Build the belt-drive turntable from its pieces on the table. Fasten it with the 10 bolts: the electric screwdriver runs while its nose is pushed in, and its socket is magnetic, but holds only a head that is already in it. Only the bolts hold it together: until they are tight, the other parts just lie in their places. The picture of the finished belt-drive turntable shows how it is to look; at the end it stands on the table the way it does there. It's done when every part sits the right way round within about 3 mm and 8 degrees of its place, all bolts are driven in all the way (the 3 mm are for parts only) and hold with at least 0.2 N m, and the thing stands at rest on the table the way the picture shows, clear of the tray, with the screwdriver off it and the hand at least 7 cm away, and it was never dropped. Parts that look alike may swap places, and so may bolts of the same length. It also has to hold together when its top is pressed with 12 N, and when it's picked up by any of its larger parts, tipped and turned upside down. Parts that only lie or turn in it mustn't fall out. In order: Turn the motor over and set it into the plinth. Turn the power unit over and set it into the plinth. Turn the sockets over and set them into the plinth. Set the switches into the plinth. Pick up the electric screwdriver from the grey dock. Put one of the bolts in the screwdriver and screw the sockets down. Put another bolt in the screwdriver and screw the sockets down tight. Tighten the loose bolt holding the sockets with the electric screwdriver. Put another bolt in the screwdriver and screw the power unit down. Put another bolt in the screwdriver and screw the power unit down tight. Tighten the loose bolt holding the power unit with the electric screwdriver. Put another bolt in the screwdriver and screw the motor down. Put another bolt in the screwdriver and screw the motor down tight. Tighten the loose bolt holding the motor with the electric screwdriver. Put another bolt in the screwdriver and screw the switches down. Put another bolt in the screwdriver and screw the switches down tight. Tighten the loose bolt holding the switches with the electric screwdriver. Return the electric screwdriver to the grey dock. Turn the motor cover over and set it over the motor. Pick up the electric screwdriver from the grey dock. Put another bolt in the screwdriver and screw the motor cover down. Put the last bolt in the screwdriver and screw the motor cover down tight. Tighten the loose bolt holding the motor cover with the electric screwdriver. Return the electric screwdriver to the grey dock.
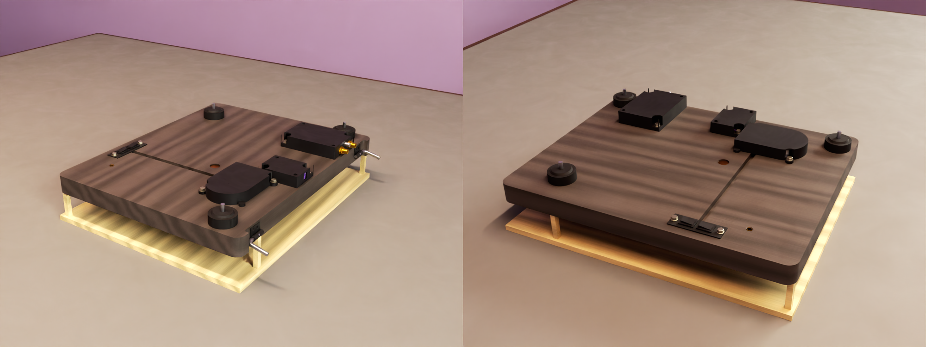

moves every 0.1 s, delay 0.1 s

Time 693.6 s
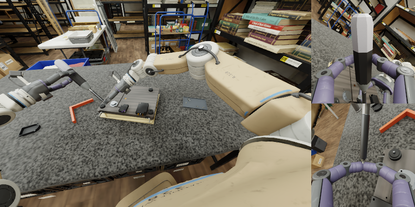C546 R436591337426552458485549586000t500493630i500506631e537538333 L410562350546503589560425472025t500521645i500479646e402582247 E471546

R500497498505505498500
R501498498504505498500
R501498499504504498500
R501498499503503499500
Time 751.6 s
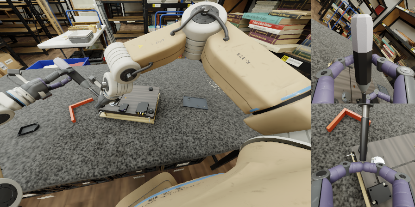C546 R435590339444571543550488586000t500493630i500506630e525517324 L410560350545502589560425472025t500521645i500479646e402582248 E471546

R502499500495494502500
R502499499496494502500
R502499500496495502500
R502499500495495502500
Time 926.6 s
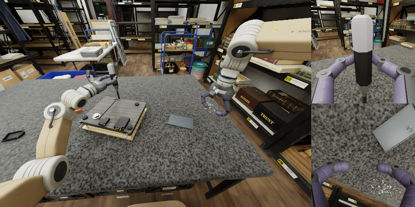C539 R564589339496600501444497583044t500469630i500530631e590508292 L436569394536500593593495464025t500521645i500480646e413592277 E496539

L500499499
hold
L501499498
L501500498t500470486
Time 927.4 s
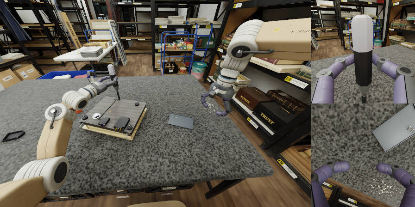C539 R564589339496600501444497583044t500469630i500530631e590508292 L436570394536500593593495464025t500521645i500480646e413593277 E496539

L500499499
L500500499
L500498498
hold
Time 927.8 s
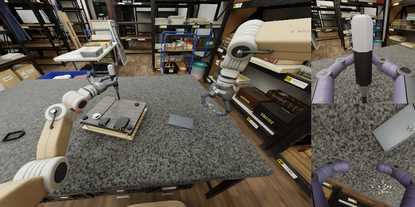C539 R564589339496600501444497583044t500469630i500530631e590508292 L436571394536500593593495464025t500521645i500480646e413593277 E496539

hold
hold
hold
hold
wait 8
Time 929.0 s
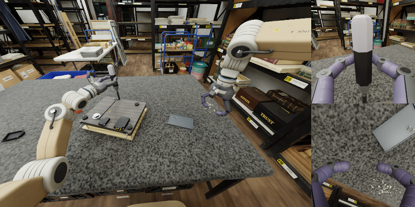C539 R564589339496600501444497583044t500469630i500530631e590508292 L436571394536500593593495464025t500521645i500480646e413593277 E496539

L500499499
L500501499
L501502499
hold
L500502499
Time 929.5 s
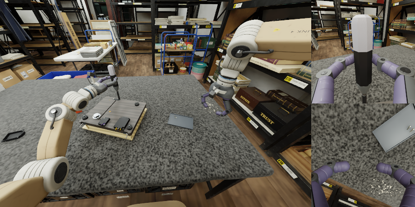C539 R564589339496600501444497583044t500469630i500530631e590508292 L436571394536500593593495464025t500521645i500480646e413593277 E496539

L499503498
hold
L500502499
hold
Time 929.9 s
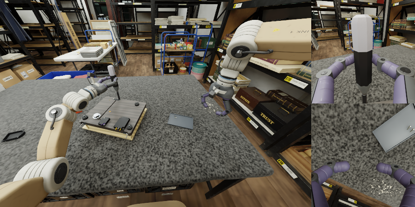C539 R564589339496600501444497583044t500469630i500530631e590508292 L436571394536500593593495464025t500521645i500480646e413593277 E496539

L500502499
hold
L500502498
L500503498
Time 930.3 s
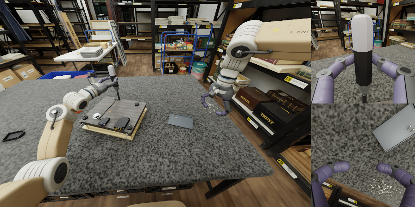C539 R564589339496600501444497583044t500469630i500530631e590508292 L436572394536500593593495464025t500521645i500480646e413593277 E496539

hold
hold
hold
hold
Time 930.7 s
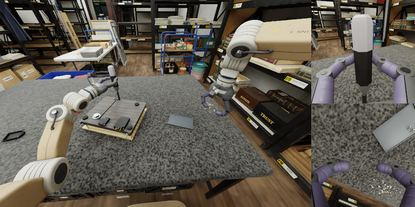C539 R564589339496600501444497583044t500469630i500530631e589508292 L436572394536499593593495464025t500521645i500480646e413593277 E496539

L500502499
L500503499i500544474
hold
hold
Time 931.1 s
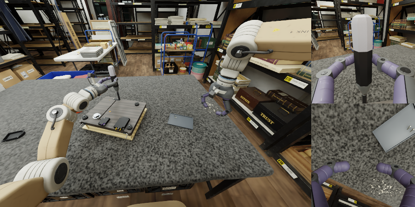C539 R564589339496600501444497583044t500469630i500530631e589508292 L436572394536499593593495464025t500521645i500480646e413593277 E496539

hold
hold
hold
hold
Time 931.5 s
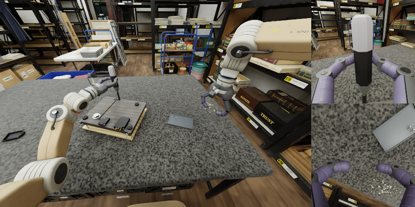C539 R564589339496600501444497583044t500469630i500530631e589508292 L436572394536499593593495464025t500521645i500480646e413593277 E496539

L500503498
hold
hold
hold
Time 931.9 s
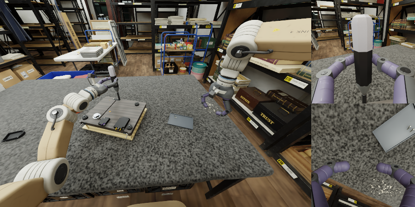C539 R564589339496600501444497583044t500469630i500530631e589508292 L436572394536499593593495464025t500521645i500480646e413594277 E496539

hold
hold
hold
L500503499
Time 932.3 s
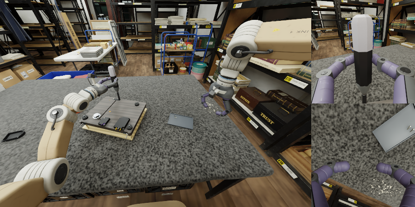C539 R564589339496600501444497583044t500469630i500530631e589508292 L436572394536499593593495464025t500521645i500480646e413594277 E496539

hold
L500502499
hold
Lt500469485i500542475
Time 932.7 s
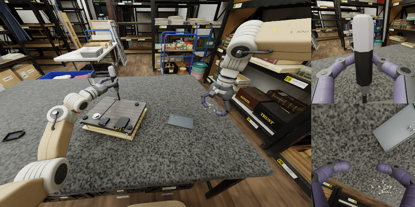C539 R564589339496600501444497583044t500469630i500530631e589508292 L436573394535499594593495465025t500524646i500482644e413594277 E496539

L501503498t500466483i500538480
Lt500466482i500539478
Lt500468484i500541476
Li500543475
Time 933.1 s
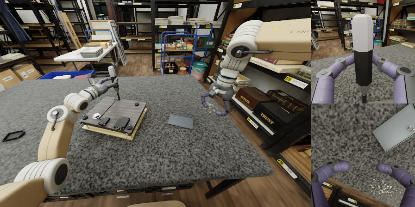C539 R564589339496600501444497583044t500469630i500530631e589508292 L436573394535499594593495465025t500522645i500480646e413594277 E496539

Lt500470485i500543474
L500503499
hold
hold
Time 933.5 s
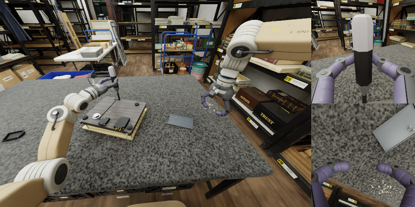C539 R564589339496600501444497583044t500469630i500530631e589508292 L436573394536499593593495464025t500522645i500480646e413594277 E496539

hold
hold
hold
Le523500505
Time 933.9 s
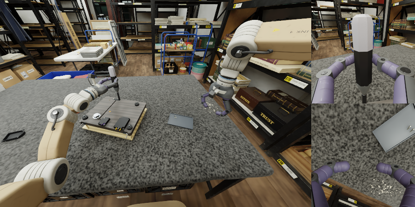C539 R564589339496600501444497583044t500469630i500530631e589508292 L436573394536499593593495464025t500522645i500480646e413594277 E496539

hold
hold
hold
hold
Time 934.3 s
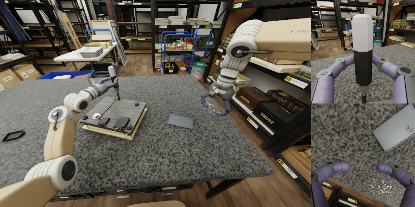C539 R564589339496600501444497583044t500469630i500530631e589508292 L436573394536499593593495464025t500522645i500480646e419594278 E496539

hold
hold
hold
hold
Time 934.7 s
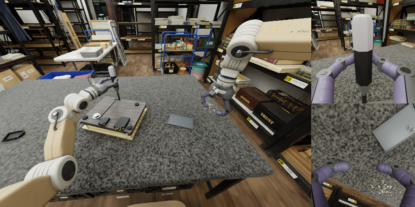C539 R564589339496600501444497583044t500469630i500530631e589508292 L436573394536499593593495464025t500522645i500480646e419594278 E496539

hold
hold
Li500543475
hold
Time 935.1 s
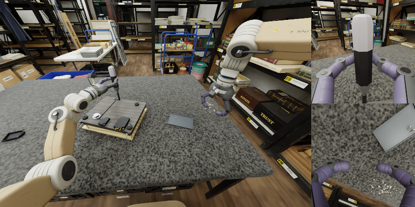C539 R564589339496600501444497583044t500469630i500530631e589508292 L436573394536499593593495464025t500522645i500480646e419594278 E496539

hold
hold
L499500499
L499496499
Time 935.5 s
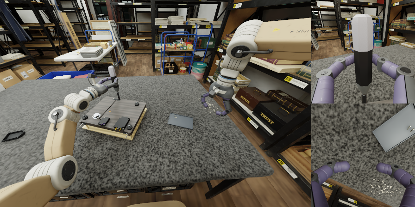C539 R564589339496600501444497583044t500469630i500530631e589508292 L436573394536499593593495464025t500522645i500480646e419594278 E496539

L499491499
L500486498
L496482499501500500500
L492481499
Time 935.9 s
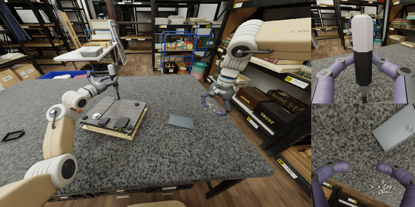C540 R564589339496600501444497583044t500469630i500530631e590508292 L436569394536500593593495464025t500521645i500480646e419593278 E496539

L485491500501500500500
L478498502
L477502502502500501500
L483504501
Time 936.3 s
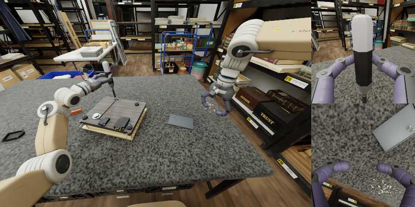C539 R564588339496600501444497583044t500469630i500530631e590508292 L428567395536499593593495464025t500521645i500480646e415590280 E496539

L490503500
L497503499
hold
hold
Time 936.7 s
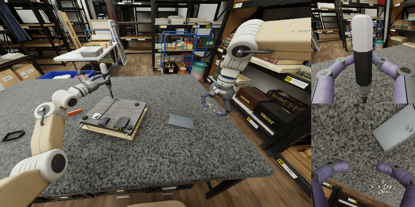C539 R564588339496600501444497583044t500469630i500530631e590508292 L425569396536499593593496464025t500521645i500480646e412589280 E496539

hold
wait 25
L500498499
L501498500
L501498500
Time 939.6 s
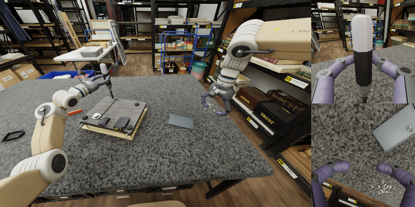C539 R564589339496600501444497583044t500469630i500530631e590508292 L425570396536499593593496464025t500521645i500480646e412589280 E496539

hold
L500499499
hold
L500499498
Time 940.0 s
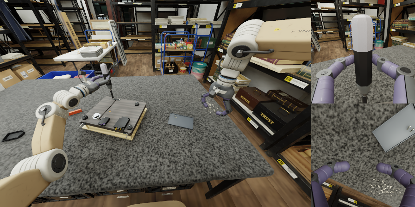C539 R564589339496600501444497583044t500469630i500530631e590508292 L425570396536499593593496464025t500521645i500480646e412589280 E496539

L500500498
hold
L500499499
L500500499
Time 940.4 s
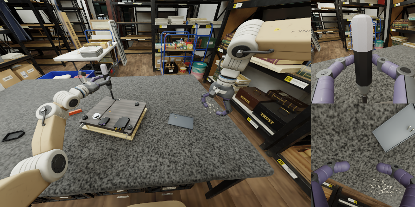C539 R564589339496600501444497583044t500469630i500530631e590508292 L425571396536498593593496464025t500521645i500480646e412589280 E496539

L500498498
hold
hold
hold
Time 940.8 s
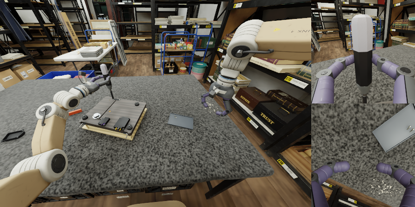C539 R564589339496600501444497583044t500469630i500530631e590508292 L425571396536498593593496464025t500521645i500480646e412589280 E496539

hold
hold
hold
hold
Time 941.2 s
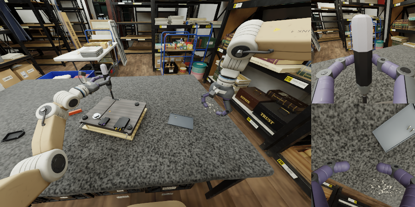C539 R564589339496600501444497583044t500469630i500530631e590508292 L425571396536499593593496464025t500521645i500480646e412589280 E496539

hold
hold
hold
hold
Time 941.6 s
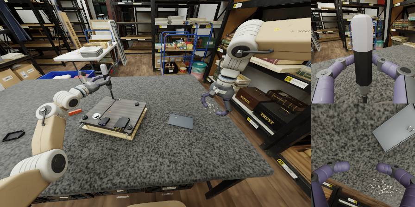C539 R564589339496600501444497583044t500469630i500530631e590508292 L425571396536499593593496464025t500521645i500480646e412589280 E496539

hold
hold
L501497499
hold
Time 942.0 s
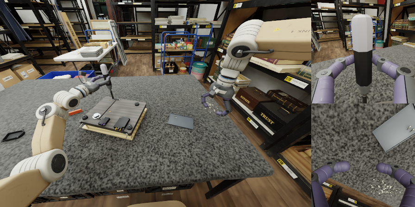C539 R564589339496600501444497583044t500469630i500530631e590508292 L425571396536499593593496464025t500521645i500480646e412589280 E496539

L501496498
hold
L501497498
L501497498
L501497498
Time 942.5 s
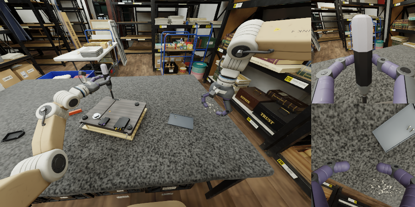C539 R564589339496600501444497583044t500469630i500530631e590508292 L425570396536499593593496464025t500521645i500480646e412589280 E496539

L501497498
hold
hold
L501498499
L501499498
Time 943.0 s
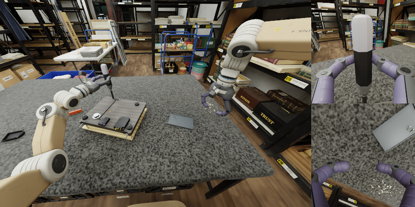C539 R564589339496600501444497583044t500469630i500530631e590508292 L425570396536499593593496464025t500521645i500480646e413589280 E496539

hold
hold
hold
hold
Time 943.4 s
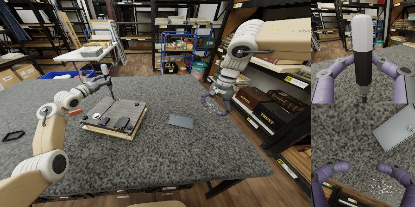C539 R564589339496600501444497583044t500469630i500530631e590508292 L425571396536499593593496464025t500521645i500480646e413590280 E496539

hold
hold
hold
hold
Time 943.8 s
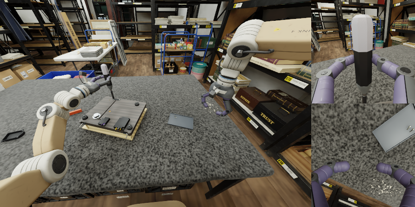C539 R564589339496600501444497583044t500469630i500530631e590508292 L425571396536499593593496464025t500521645i500480646e413589280 E496539

hold
hold
hold
hold
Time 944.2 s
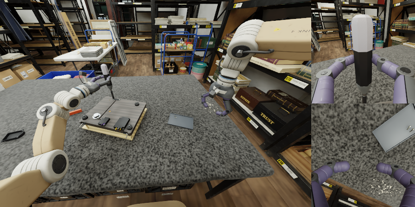C539 R564589339496600501444497583044t500469630i500530631e590508292 L425571396536499593593496464025t500521645i500480646e413589280 E496539

L500499499
L500500499
L500502498
L500503498
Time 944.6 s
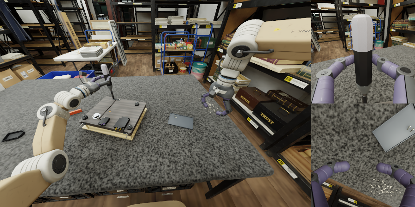C539 R564589339496600501444497583044t500469630i500530631e590508292 L425571396536498593593496464025t500521645i500480646e413589280 E496539

L500503499
hold
L500503499
hold
